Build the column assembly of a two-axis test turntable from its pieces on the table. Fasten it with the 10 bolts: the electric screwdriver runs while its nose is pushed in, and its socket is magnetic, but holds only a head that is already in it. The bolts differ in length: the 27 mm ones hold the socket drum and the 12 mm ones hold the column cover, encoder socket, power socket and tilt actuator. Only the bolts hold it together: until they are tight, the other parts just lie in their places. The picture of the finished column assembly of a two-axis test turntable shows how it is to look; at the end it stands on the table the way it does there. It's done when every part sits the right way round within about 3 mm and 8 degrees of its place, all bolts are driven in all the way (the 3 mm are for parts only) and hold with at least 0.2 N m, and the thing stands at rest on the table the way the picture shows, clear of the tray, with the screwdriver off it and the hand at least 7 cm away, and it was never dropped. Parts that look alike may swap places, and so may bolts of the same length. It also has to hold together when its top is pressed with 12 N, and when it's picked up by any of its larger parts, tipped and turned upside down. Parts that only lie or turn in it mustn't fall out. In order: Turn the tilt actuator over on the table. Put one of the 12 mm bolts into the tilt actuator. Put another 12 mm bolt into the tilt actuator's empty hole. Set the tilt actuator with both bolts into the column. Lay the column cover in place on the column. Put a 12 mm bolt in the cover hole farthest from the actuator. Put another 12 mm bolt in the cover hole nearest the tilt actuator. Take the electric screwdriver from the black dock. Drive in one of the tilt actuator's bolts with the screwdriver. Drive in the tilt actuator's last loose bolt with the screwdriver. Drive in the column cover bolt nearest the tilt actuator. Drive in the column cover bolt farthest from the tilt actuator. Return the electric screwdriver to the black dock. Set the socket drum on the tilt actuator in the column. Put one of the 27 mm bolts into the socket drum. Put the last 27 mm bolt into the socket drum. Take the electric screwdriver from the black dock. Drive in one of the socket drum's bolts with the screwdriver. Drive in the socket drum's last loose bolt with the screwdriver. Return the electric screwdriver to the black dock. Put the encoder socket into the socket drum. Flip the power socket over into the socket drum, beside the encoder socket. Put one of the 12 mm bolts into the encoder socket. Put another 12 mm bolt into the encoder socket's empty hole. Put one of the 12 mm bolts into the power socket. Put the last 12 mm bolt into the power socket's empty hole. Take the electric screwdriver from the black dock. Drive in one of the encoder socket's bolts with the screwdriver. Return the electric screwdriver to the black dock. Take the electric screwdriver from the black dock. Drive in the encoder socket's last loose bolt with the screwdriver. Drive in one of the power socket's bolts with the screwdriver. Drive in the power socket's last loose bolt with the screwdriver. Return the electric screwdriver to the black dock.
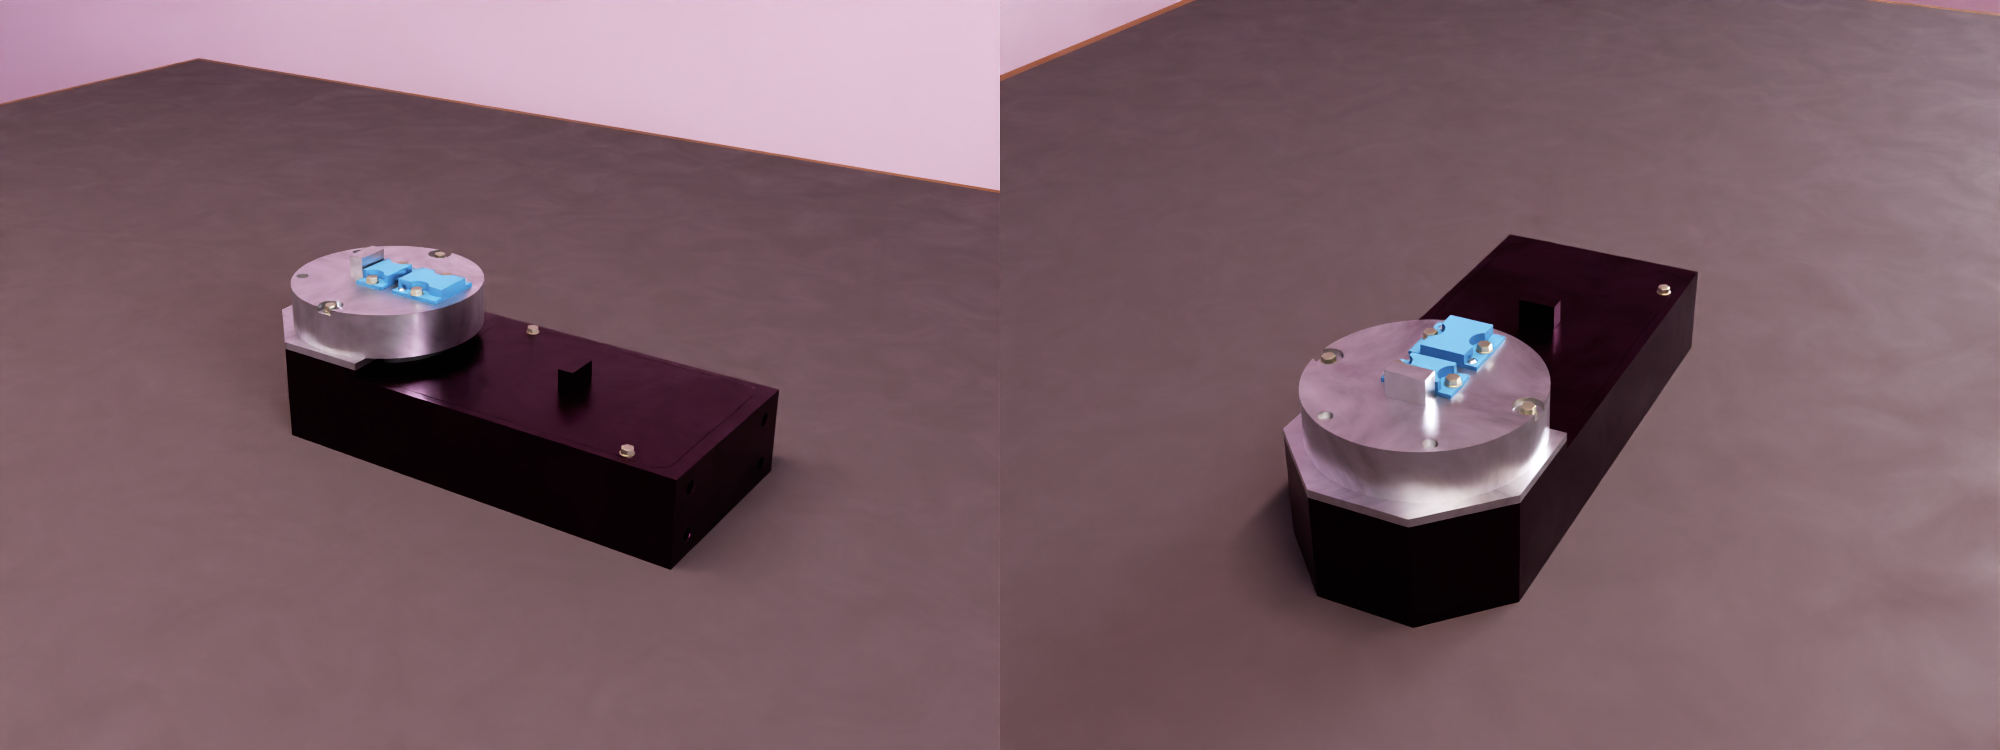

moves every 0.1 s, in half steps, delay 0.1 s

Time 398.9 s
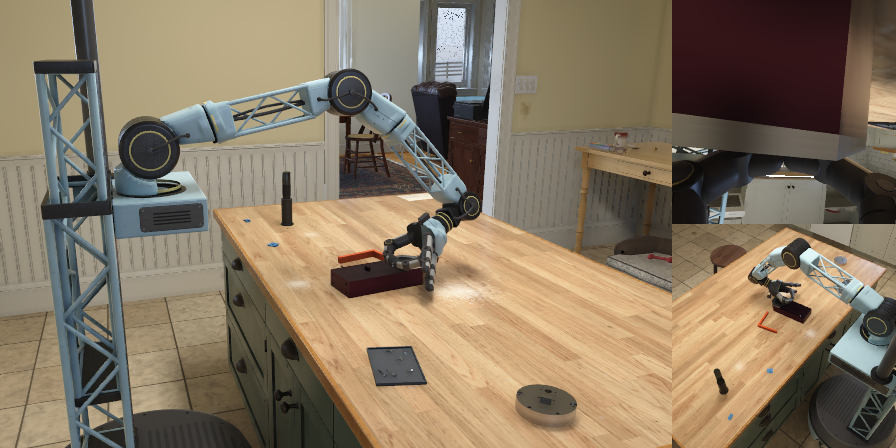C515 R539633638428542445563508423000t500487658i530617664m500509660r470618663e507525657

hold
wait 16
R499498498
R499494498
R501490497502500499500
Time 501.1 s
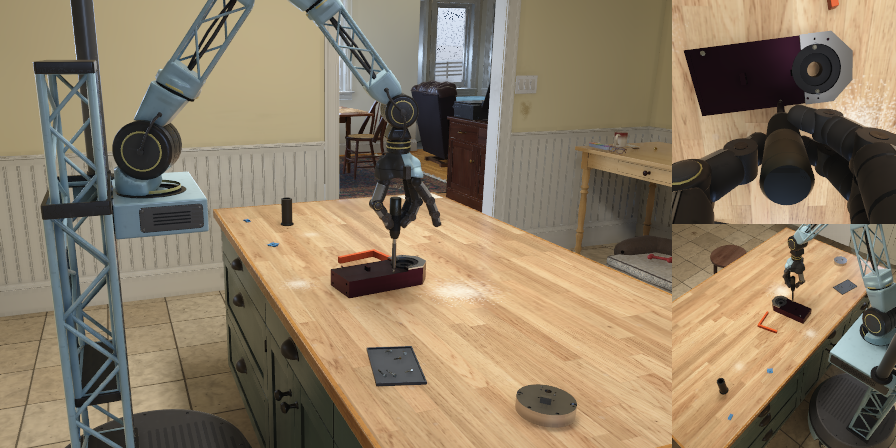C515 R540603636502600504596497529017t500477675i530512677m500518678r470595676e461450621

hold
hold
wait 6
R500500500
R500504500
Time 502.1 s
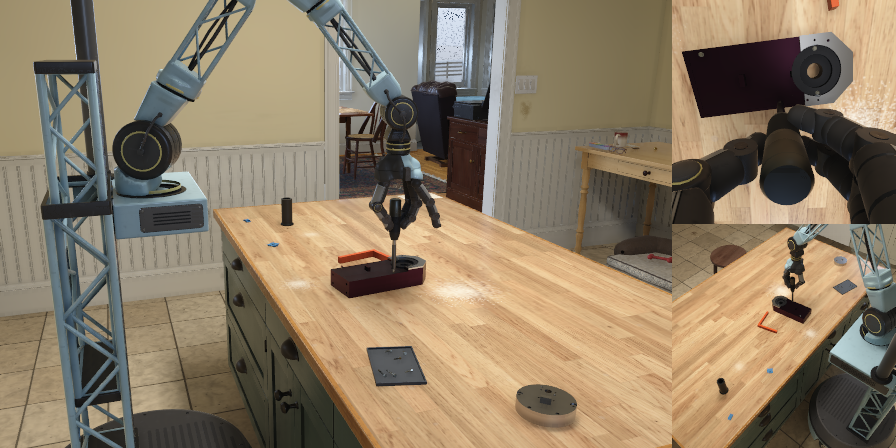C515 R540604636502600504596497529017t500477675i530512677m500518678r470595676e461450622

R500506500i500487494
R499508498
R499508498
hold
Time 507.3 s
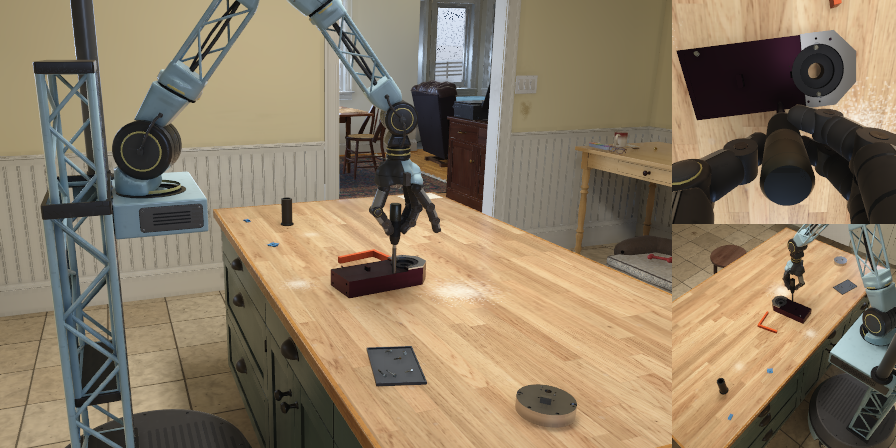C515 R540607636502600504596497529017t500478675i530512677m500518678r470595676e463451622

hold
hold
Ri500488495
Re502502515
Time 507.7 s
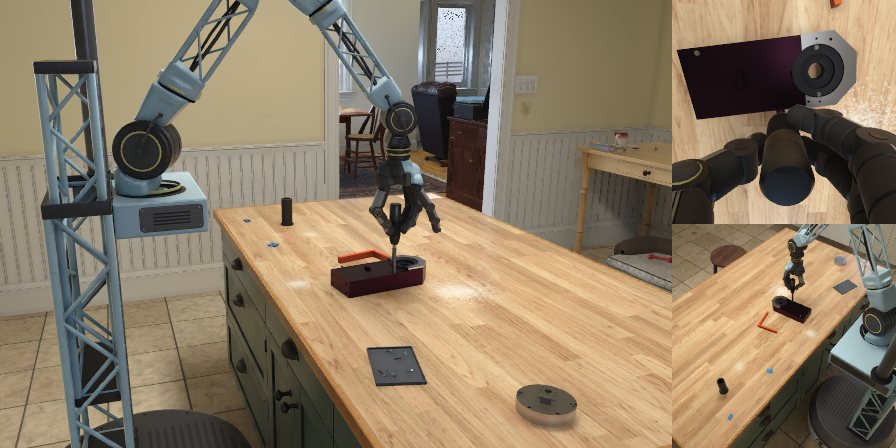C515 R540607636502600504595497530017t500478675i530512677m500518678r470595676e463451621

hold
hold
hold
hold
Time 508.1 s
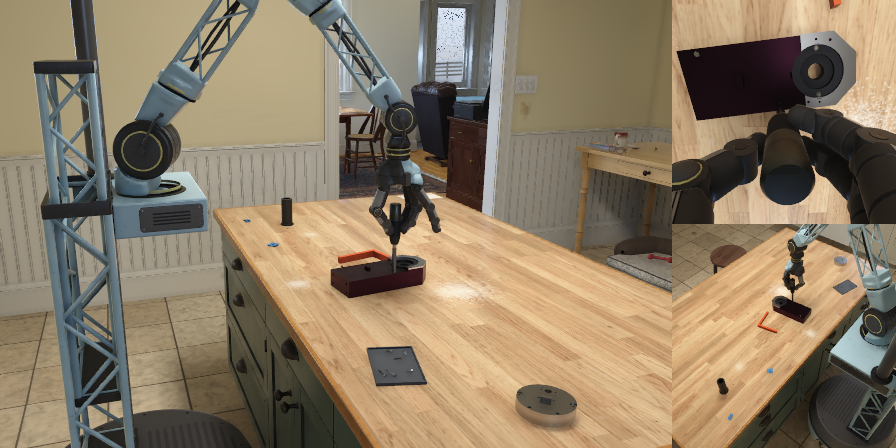C515 R540607636502600504596497529017t500478675i530512677m500518678r470595676e463451623

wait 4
R498508501
hold
Ri500487494
R499508498
hold
Rm500482493
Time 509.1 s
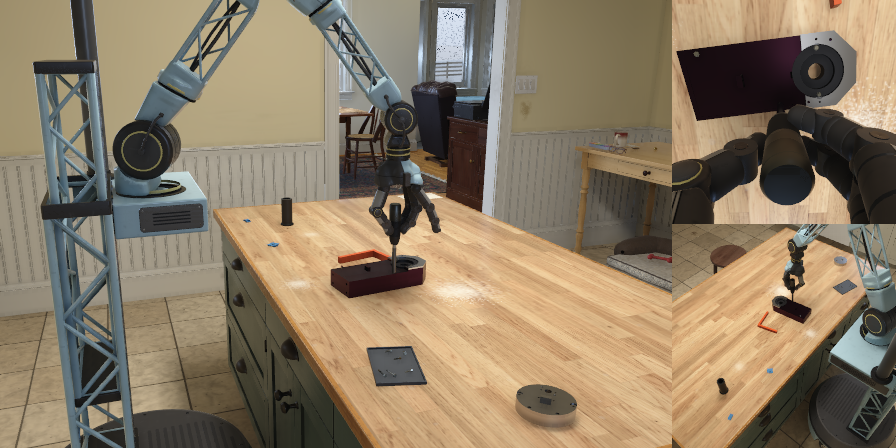C515 R540607636502600504596497529016t500478675i530512677m500518678r470595676e463451623

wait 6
R500506500
R498500501
R498498501
hold
hold
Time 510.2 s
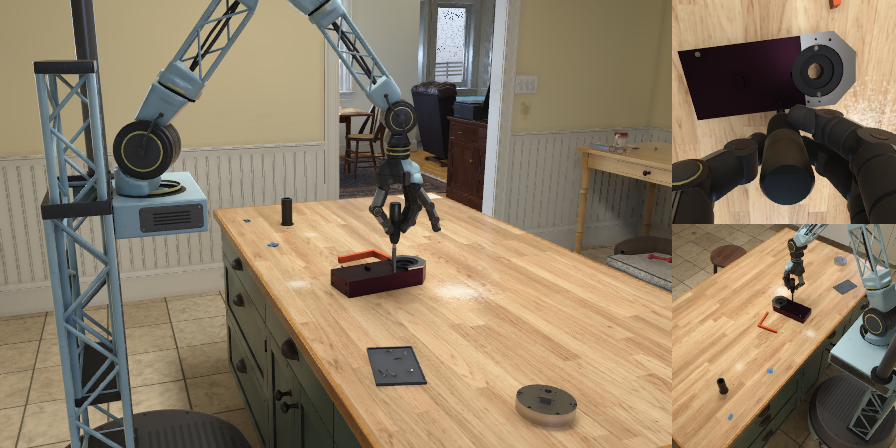C515 R540606636502600504596497529017t500478675i530512677m500518678r470595676e463451623

R500508500
R500512500
R500512500
R500510500
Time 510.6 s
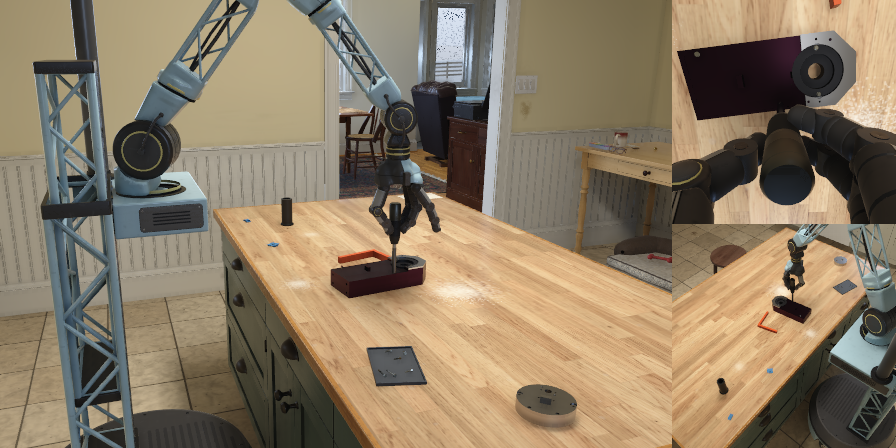C515 R540607636502600504596497529017t500478675i530512677m500518678r470595676e463451623

hold
hold
hold
hold
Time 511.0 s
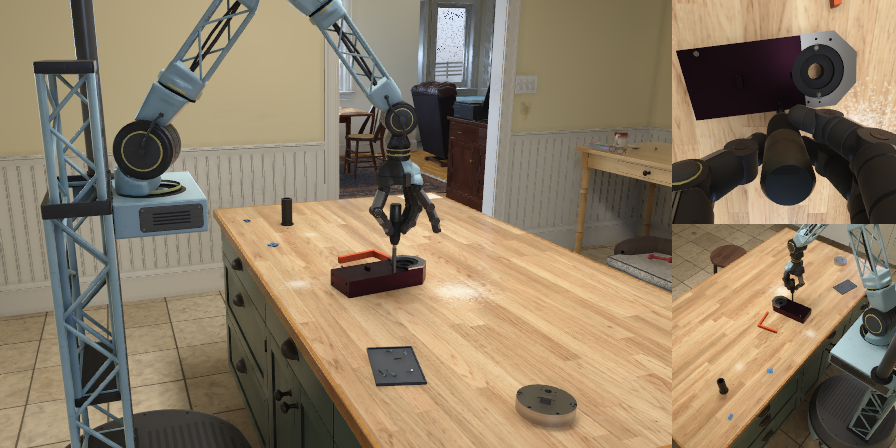C515 R541607636502600504596497529016t500478675i530512677m500518678r470595676e463451623

hold
hold
R497502499
R497494499
R497488499
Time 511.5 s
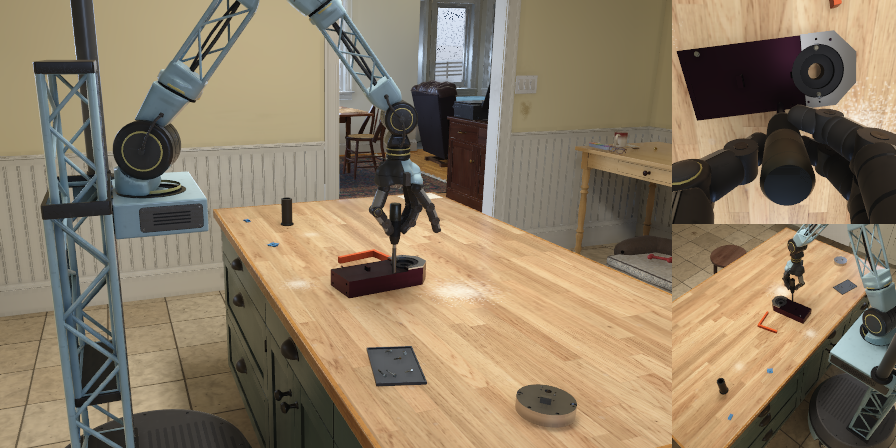C515 R540606636502600504596497529016t500478675i530512677m500518678r470595676e463451623

R500484500
R500480500
R500484500
R500494500
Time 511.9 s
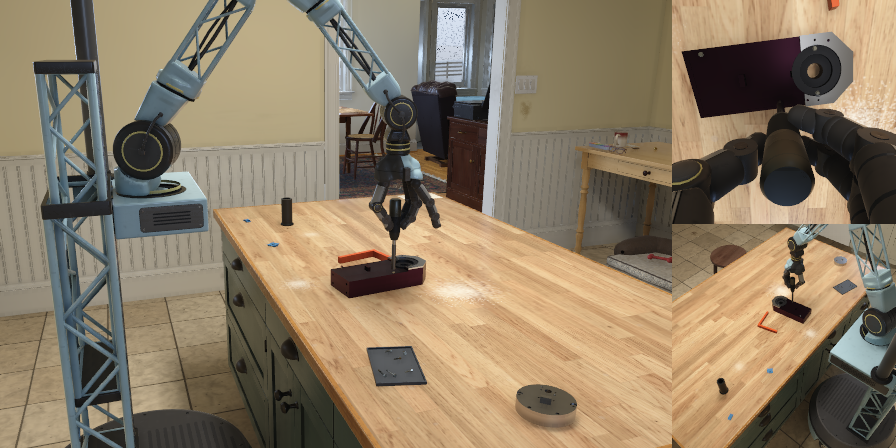C515 R540604636502600504596497529017t500478675i530512677m500518678r470595676e461450623

hold
hold
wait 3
R496492500
R489484502
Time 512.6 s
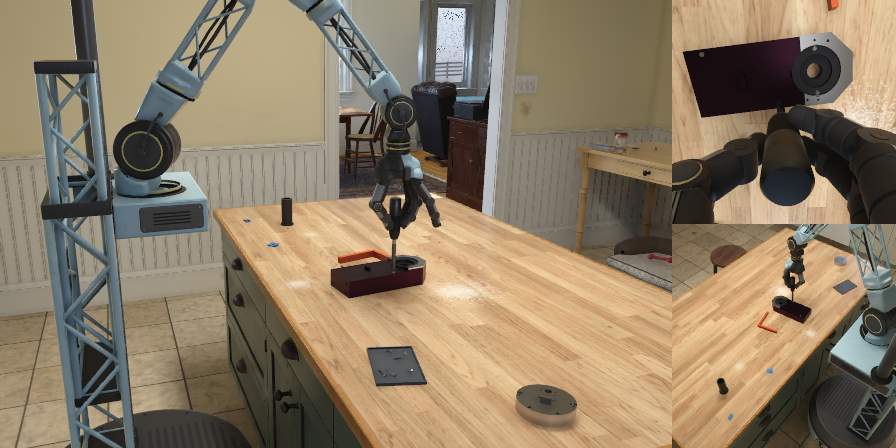C515 R540603636502600504596497529017t500478675i530512677m500518678r470595676e461450623

R477472505
R463462509
R445460510502500499500
R427466512503500501500
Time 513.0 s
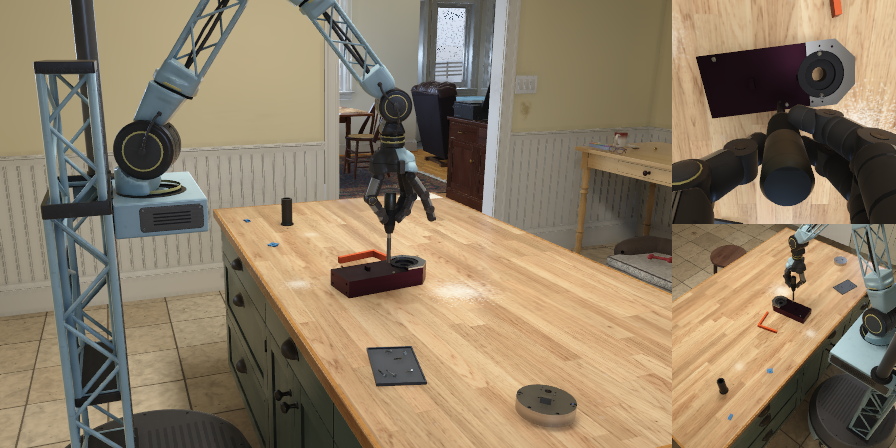C515 R536598637502600504596497529017t500478675i530512677m500518678r470595676e455446623

R417482511
R414502513
R420518514501500502500
R432524511503500501500
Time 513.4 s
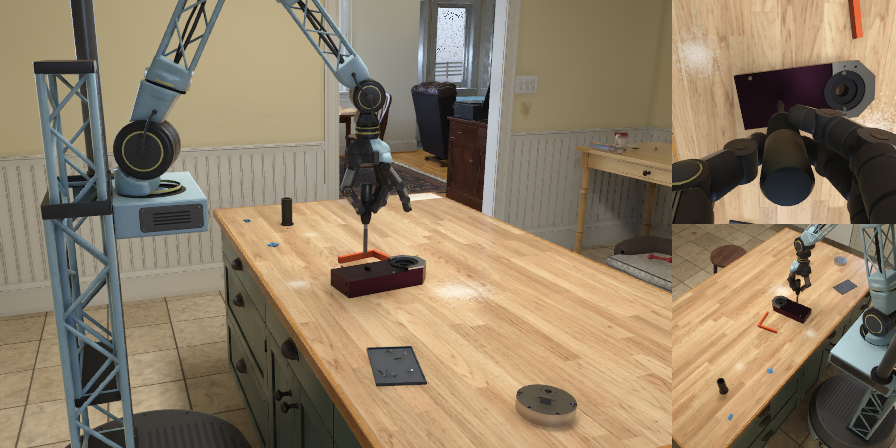C515 R519595640502600505596496529017t500478675i530512677m500518678r470595676e442439623

R450524507
R466520507
R482512504
hold
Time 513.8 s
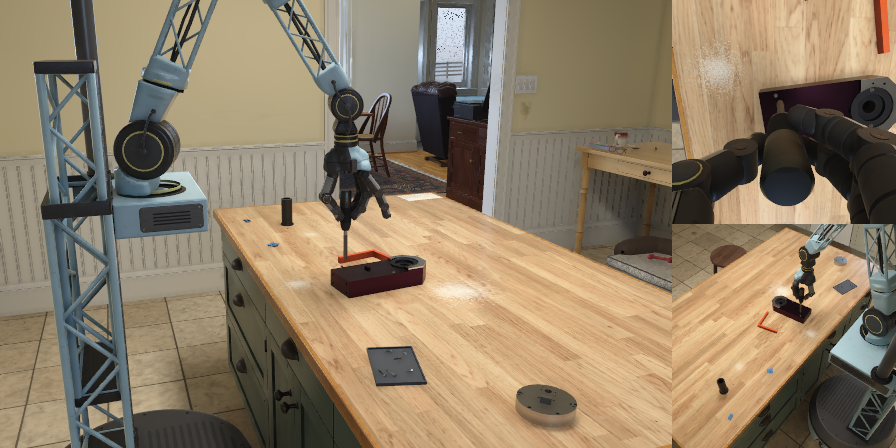C515 R508600642503600506596496529017t500478675i530512677m500518678r470595676e439438623

hold
hold
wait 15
R498500501
R497504502
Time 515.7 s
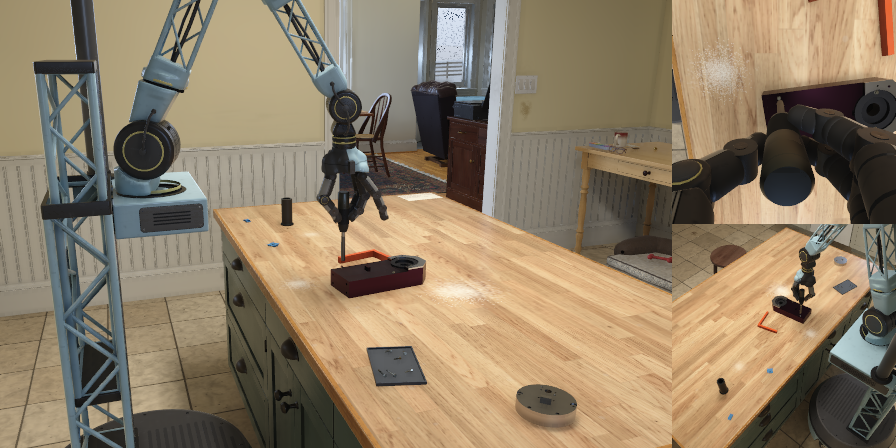C515 R507600642502600506596496529017t500478675i530512677m500518678r470595676e439438623

R497508502
R497512502
R497512502
R497510502
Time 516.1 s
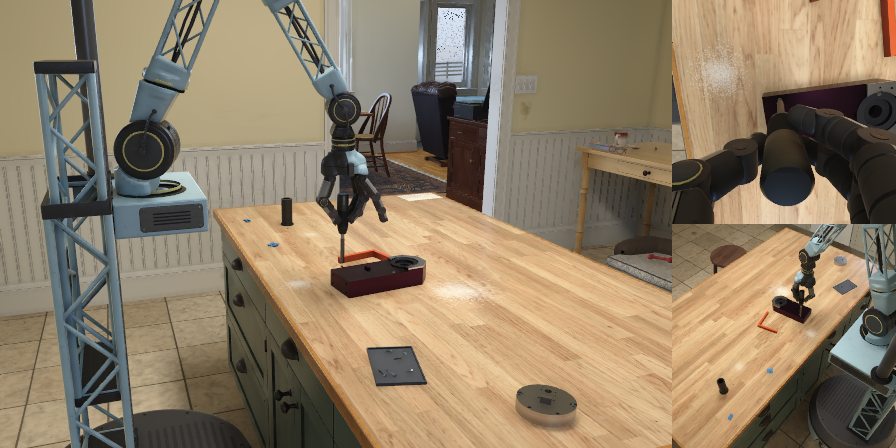C515 R507602643502600506596496529017t500478675i530512677m500518678r470595676e440439624

hold
hold
R500500500
hold
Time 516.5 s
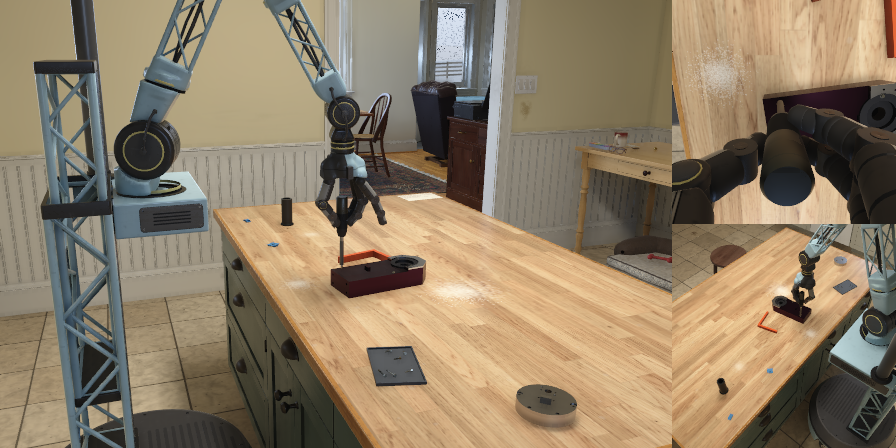C515 R506604643502600506596496529017t500478675i530512677m500518678r470595676e441439624

hold
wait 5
R500500500
R500504500
R500508500
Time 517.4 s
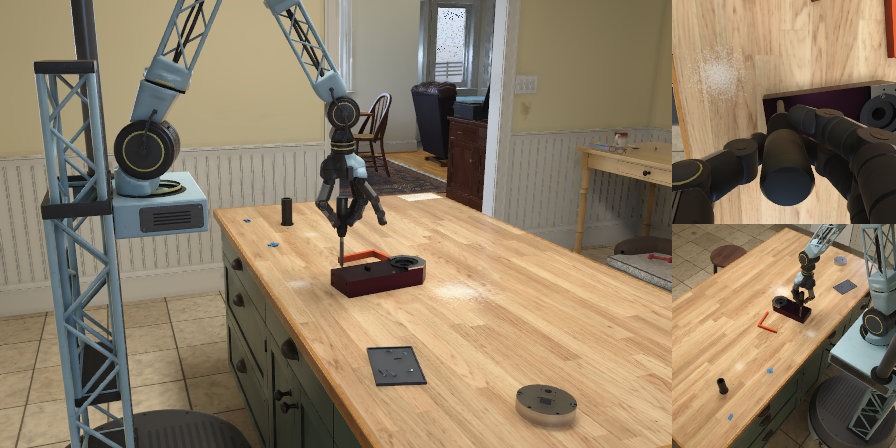C515 R506604643502600506596496529017t500478675i530512677m500518678r470595676e442439624

R500508500
R498508501
hold
hold
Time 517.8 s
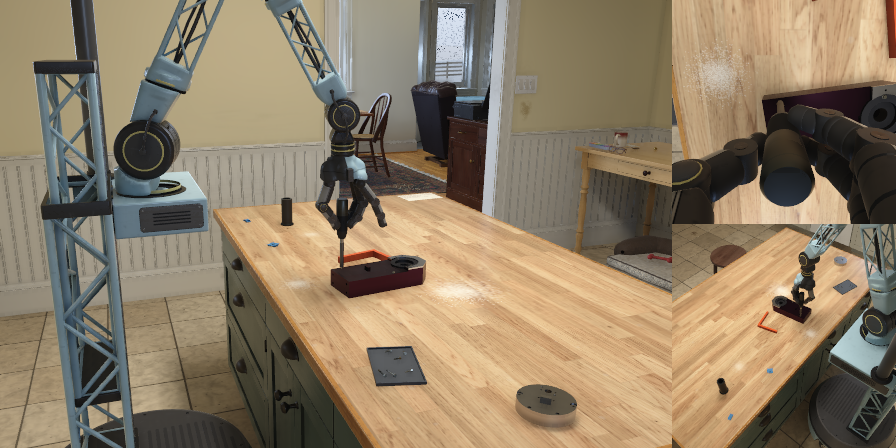C515 R506605643502600506596496529017t500478675i530512677m500518678r470595676e443440624

hold
R500504500
R500506500
hold
hold
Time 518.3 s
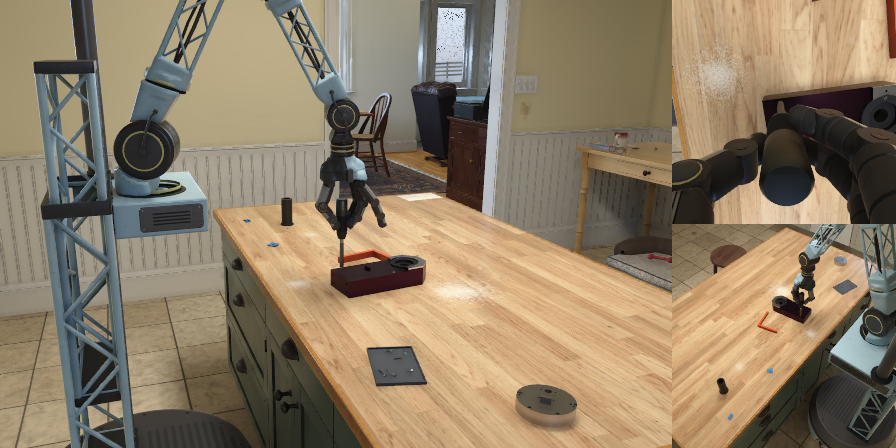C515 R506606643502600506596496529017t500478675i530512677m500518678r470595676e443440624

hold
R500506500
hold
hold
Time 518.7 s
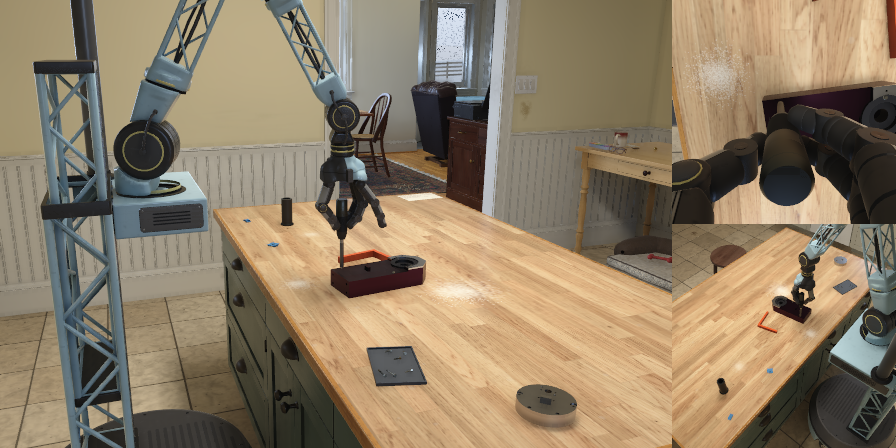C515 R506606643502600506596496529017t500478675i530512677m500518678r470595676e443440624

hold
hold
R500506500
hold
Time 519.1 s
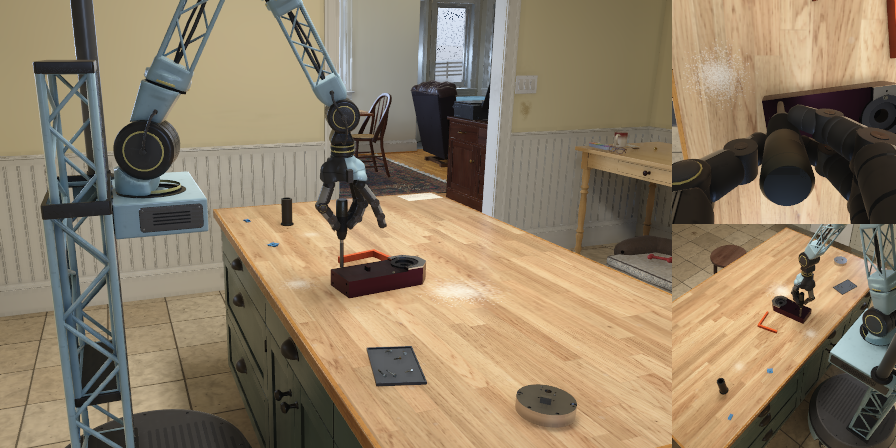C515 R506606643502600506596496529017t500478675i530512677m500518678r470595676e443440624

hold
hold
R500506500
hold
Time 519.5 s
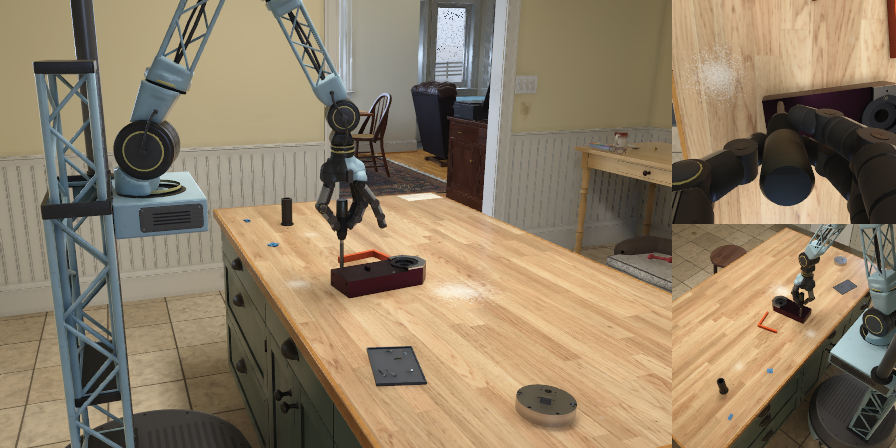C515 R506606643502600506596496529017t500478675i530512677m500518678r470595676e443440624

hold
hold
R500506500
hold
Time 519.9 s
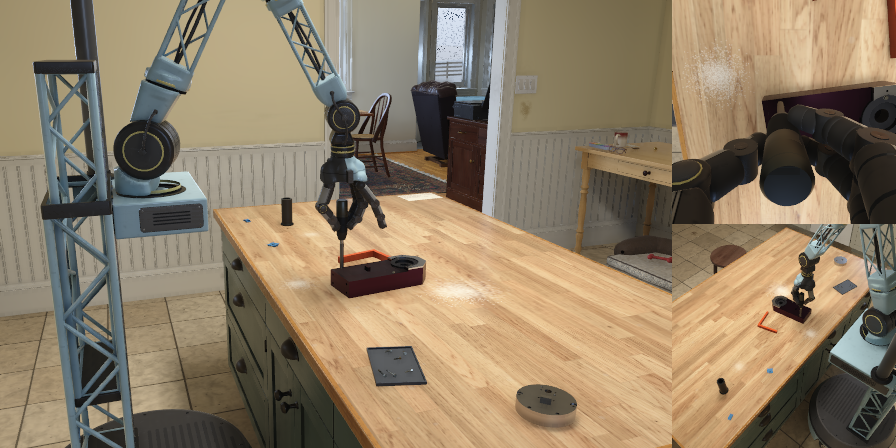C515 R506606643502600506596496529017t500478675i530512677m500518678r470595676e444440624

hold
hold
hold
R500506500
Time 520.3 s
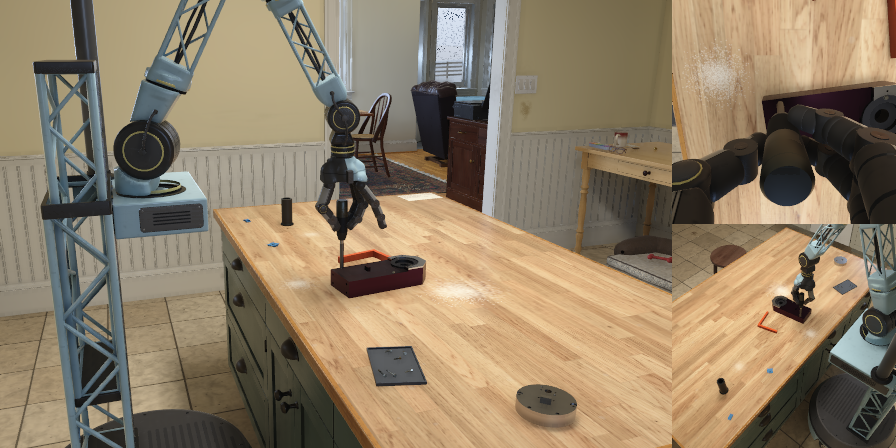C515 R506606643502600506596496529017t500478675i530512677m500518678r470595676e444440624

hold
hold
hold
R500506500
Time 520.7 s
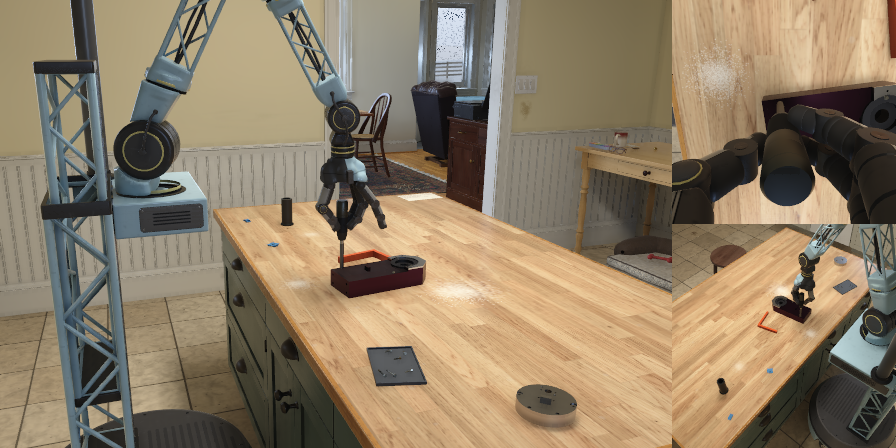C515 R506606643502600506596496529017t500478675i530512677m500518678r470595676e444440624

hold
hold
R498506501
hold
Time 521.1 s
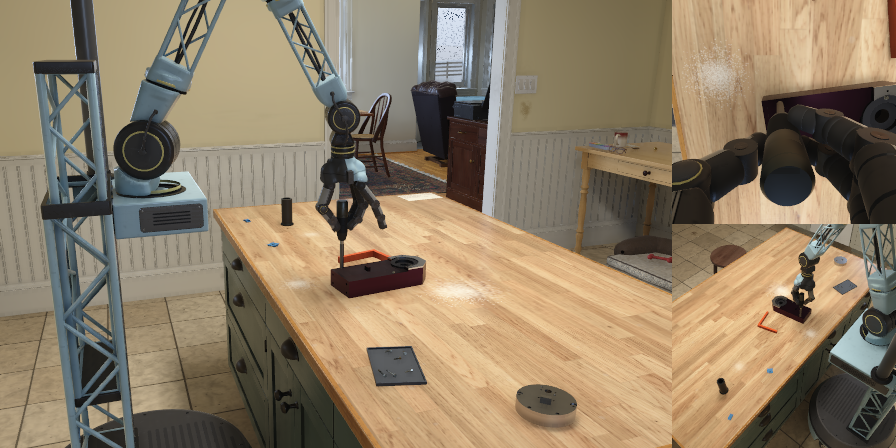C515 R506606643502600506596496529016t500478675i530512677m500518678r470595676e444440624

hold
R500506500
hold
hold
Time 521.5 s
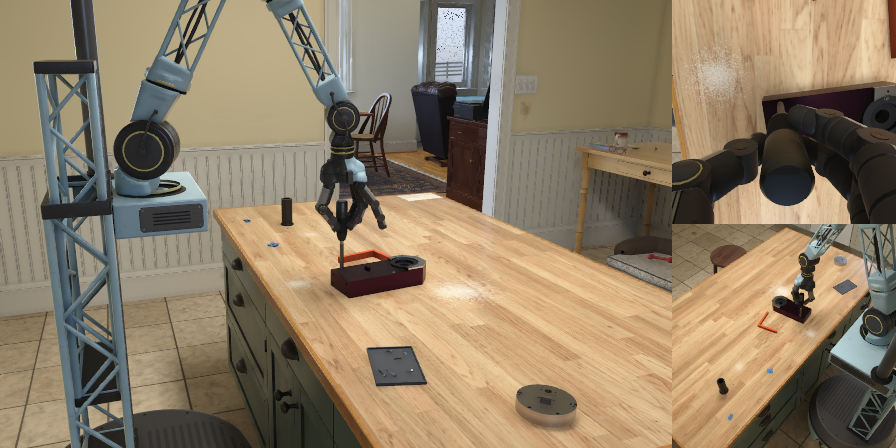C515 R506607643502600506596496529016t500478675i530512677m500518678r470595676e444440624

hold
R499506498
hold
R500506500
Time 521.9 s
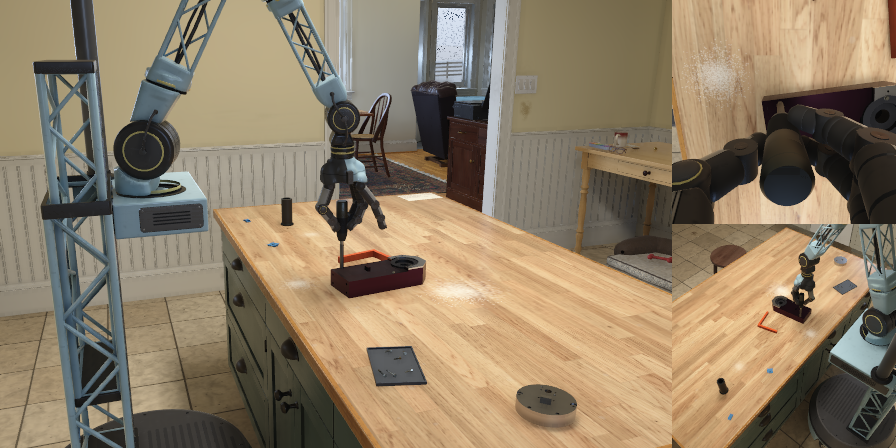C515 R506607643502600506596496529016t500478675i530512677m500518678r470595676e444440624

Ri500487495
hold
R500506500
hold
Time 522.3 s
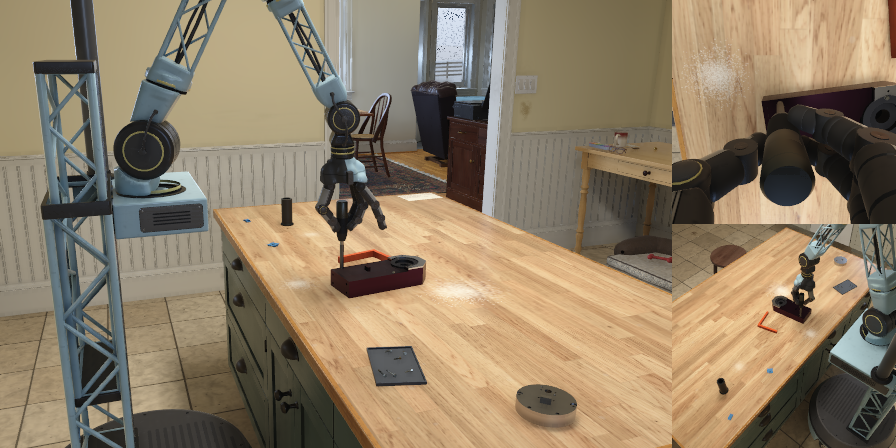C515 R506607643502600506596496529016t500478675i530512677m500518678r470595676e444440624

hold
hold
hold
hold
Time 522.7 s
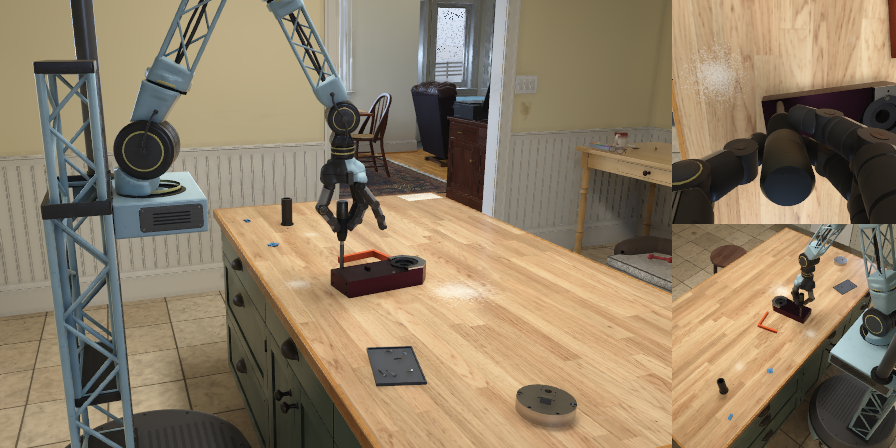C515 R506607643502600506596496529016t500478675i530511677m500518678r470595676e444440624

hold
hold
hold
hold
hold
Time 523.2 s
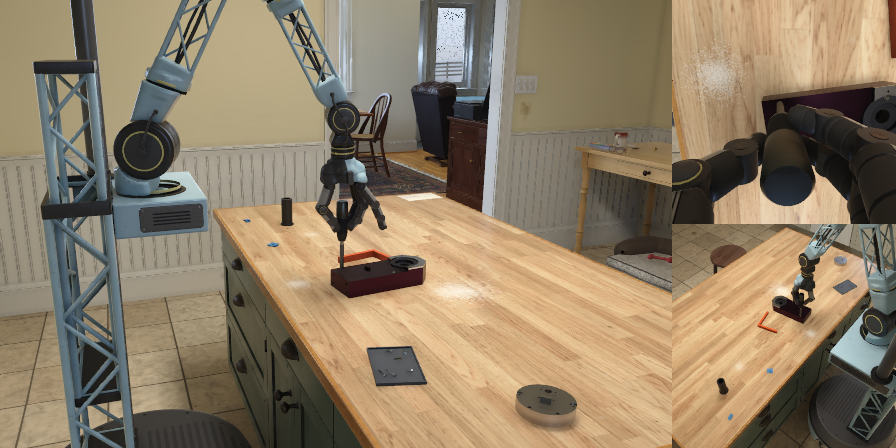C515 R506607643502600506596496529016t500478675i530512677m500518678r470595676e444440624

hold
hold
R498508501
hold
R500506500
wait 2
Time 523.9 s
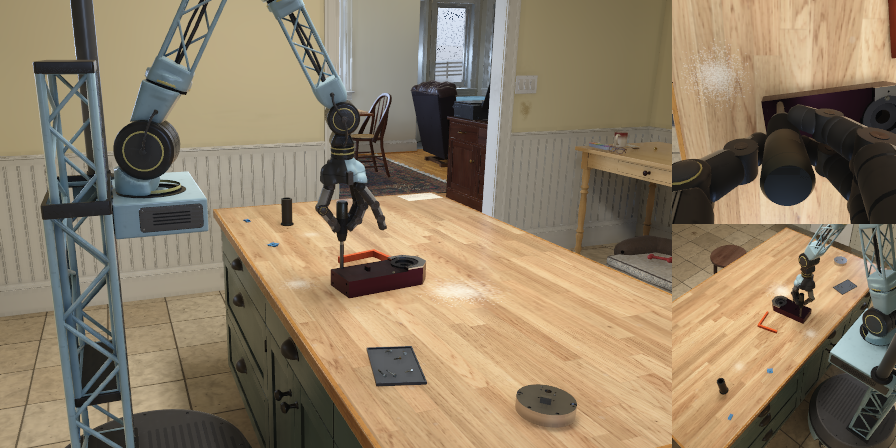C515 R506607643502600506596496529016t500478675i530512677m500518678r470595676e445440624

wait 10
R497502499
R497496499
hold
hold
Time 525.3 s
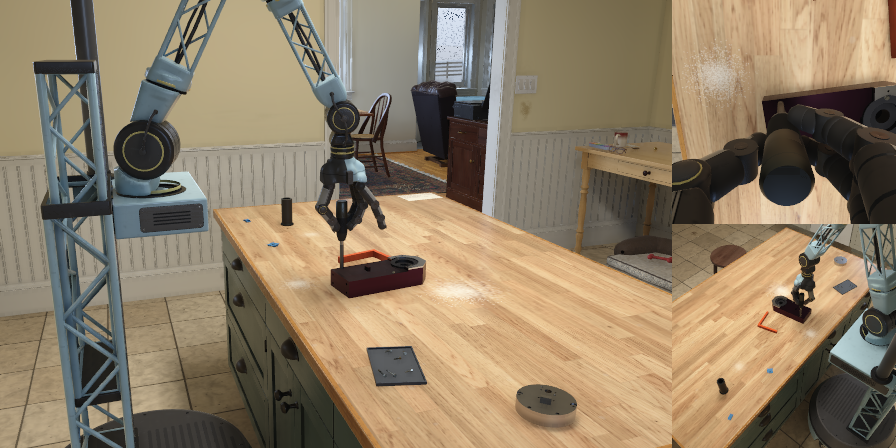C515 R506606643502600506596496529016t500478675i530512677m500518678r470595676e444440624

R500506500
R500508500
R500510500
hold
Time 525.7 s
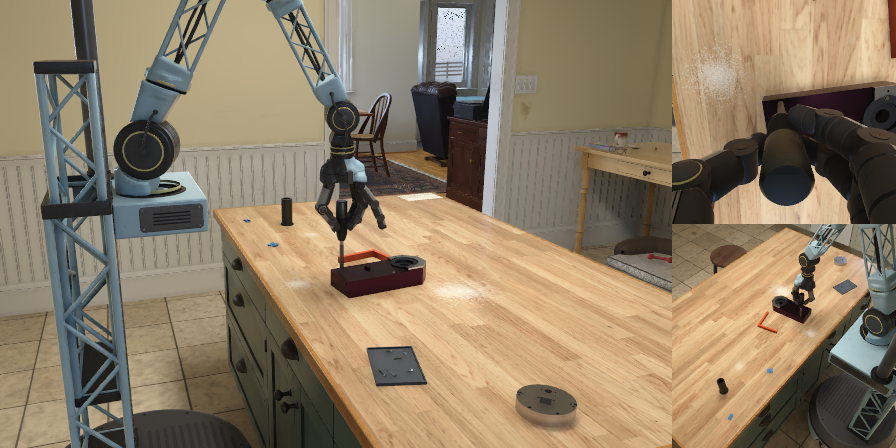C515 R506607643502600506596496529016t500478675i530512677m500518678r470595676e444440624

hold
R498506501
Ri500486494
hold
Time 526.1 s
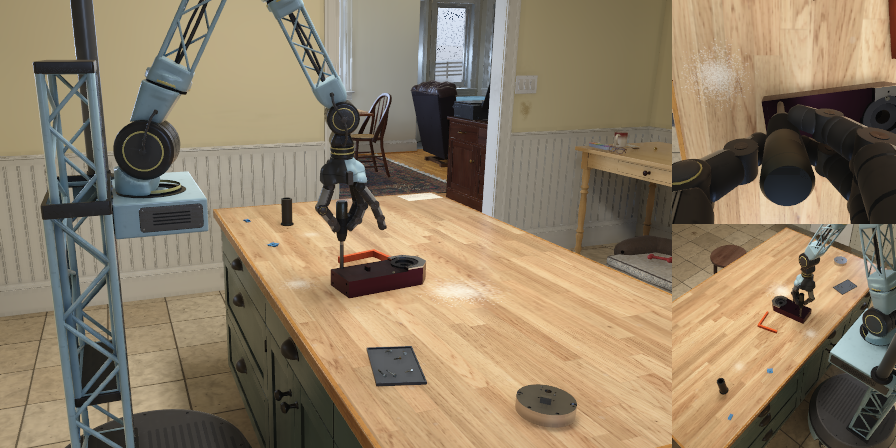C515 R506607643502600507596496529016t500478675i530512677m500518678r470595676e444440624

hold
hold
R499502498
R499496498
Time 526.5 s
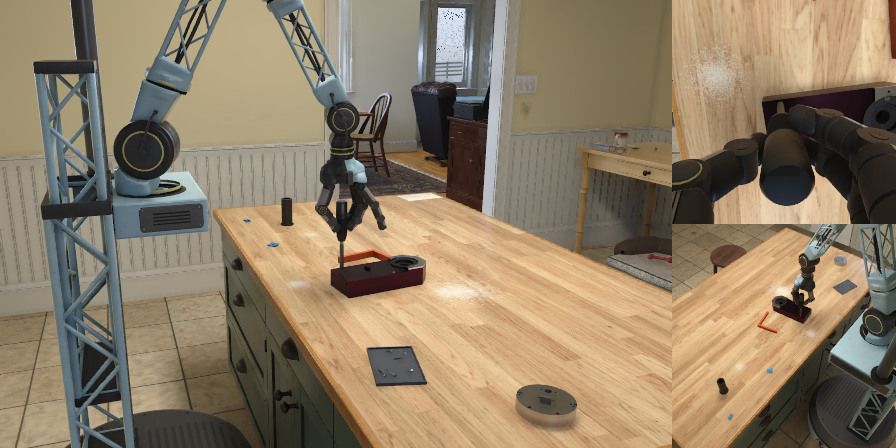C515 R506607643502600506596496529016t500478675i530512677m500518678r470595676e444440624

R500490500
R500484500
R500480500
R500482500
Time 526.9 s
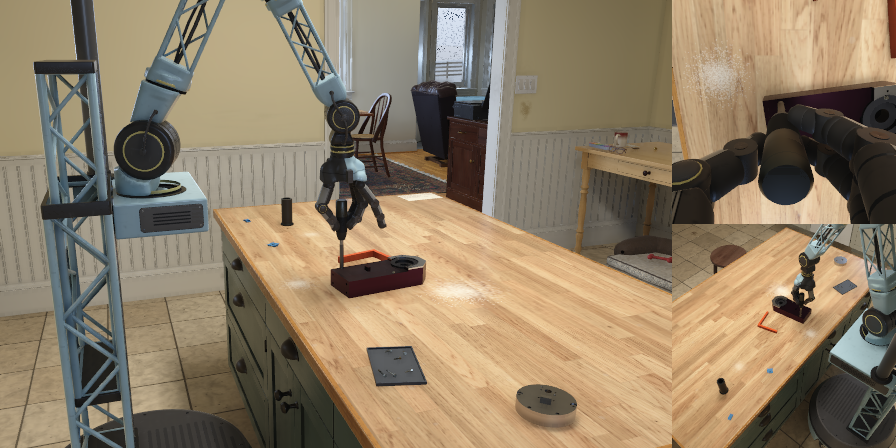C515 R506605643502600506596496529017t500477675i530512677m500517678r470595676e443440624

R500492500
hold
R500498500
hold
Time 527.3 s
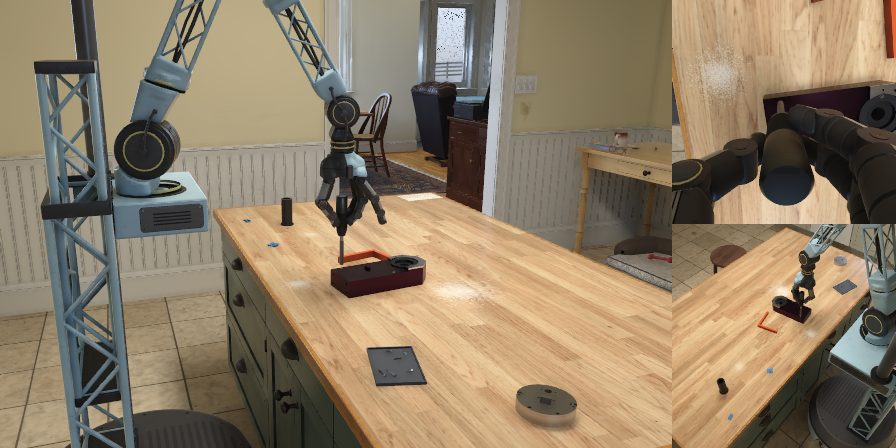C515 R506603643502600506596496529017t500477675i530512677m500517678r470595676e441439624

hold
hold
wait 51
R498496504
R496492512500498500500
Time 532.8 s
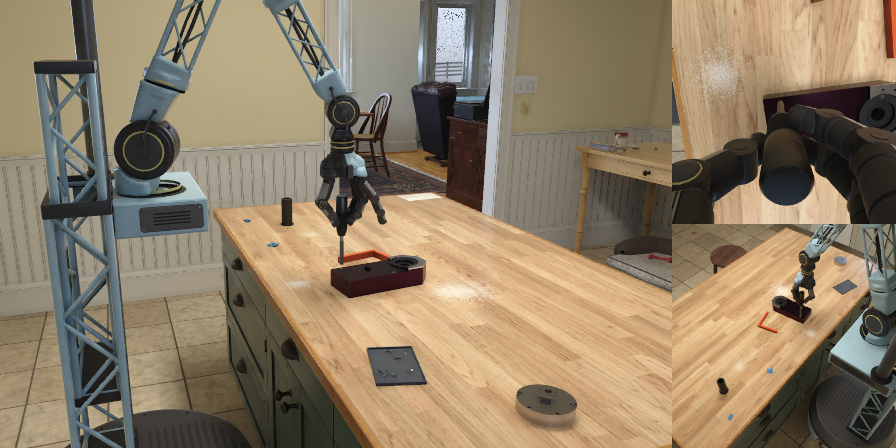C515 R506603643502600506596496529017t500477675i530512677m500517678r470595676e441439624

R492486529500494500500
R486482546500492500500
R479484565500490500500
R473488582500486500500
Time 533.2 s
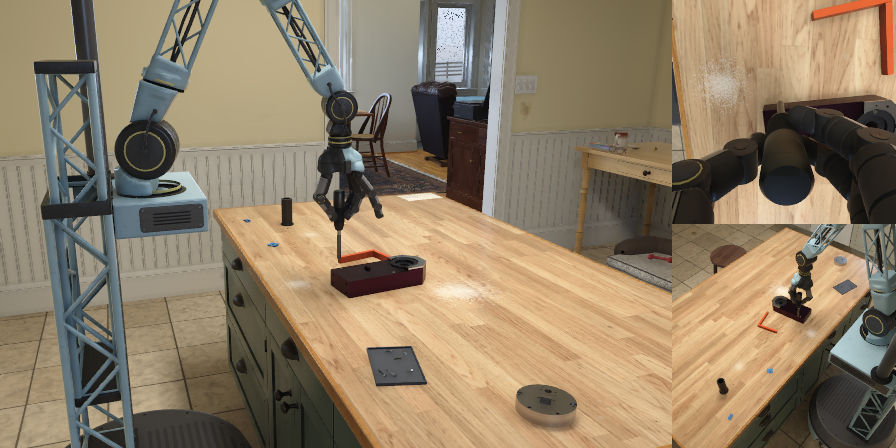C515 R504601650502600506594496533017t500477675i530512677m500517678r470595676e438438626

R471490593500484500500
R470490596500484500500
R469490599500484500500
R470490601501484502500
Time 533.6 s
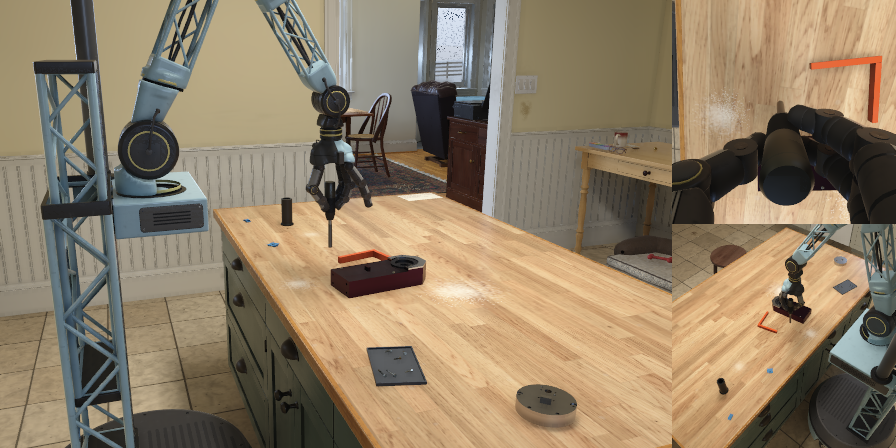C515 R498599670502600506590496544016t500477675i530512677m500517678r470595676e435437632

R472488599503484501500
R471488598503484501500
R471488598500484500500
R470490601500484500500
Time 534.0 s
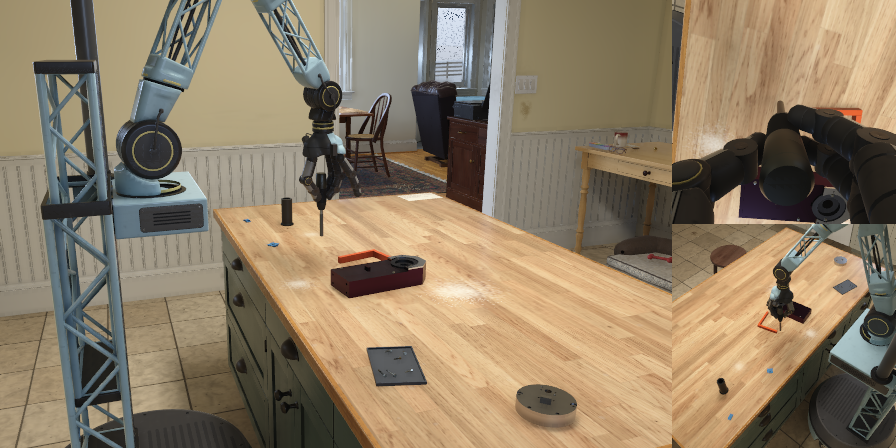C515 R492597691501600506584496554016t500477675i530512677m500517678r470595676e434438639

R469492602502484499500
R469494599503484501500
R471494598501484502500
R473492597500484500500
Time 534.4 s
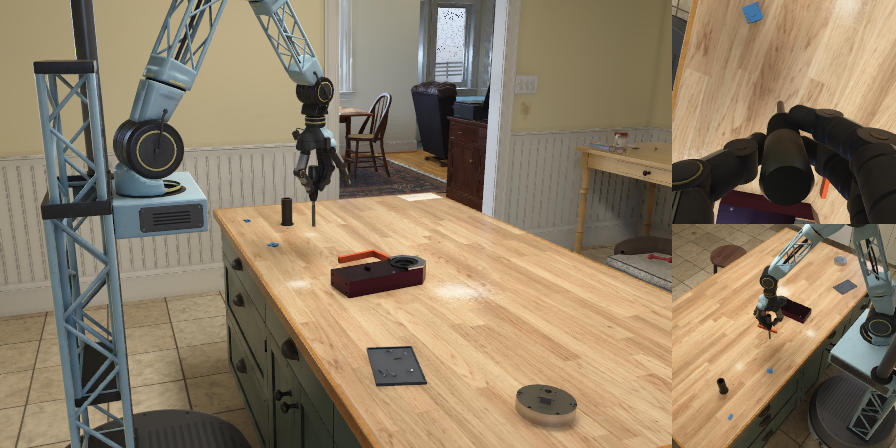C515 R485595712500600506577496563016t500477675i530512677m500517678r470595676e435440648

R470492596502484499500
R468490597502484499500
R468490597502484499500
R467490598501484502500
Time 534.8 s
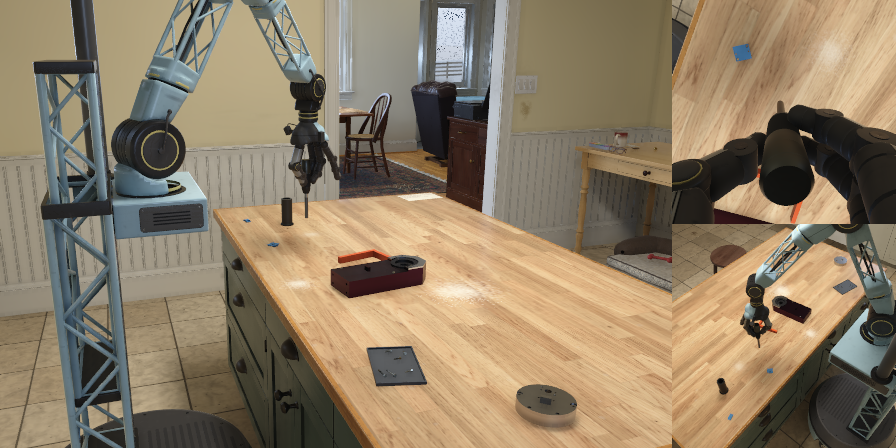C515 R479594733500600506569496572016t500477675i530512677m500517678r470595676e436444657

R467490595501484502500
R471490598502484499500
R471490598502484499500
R471490598502484499500
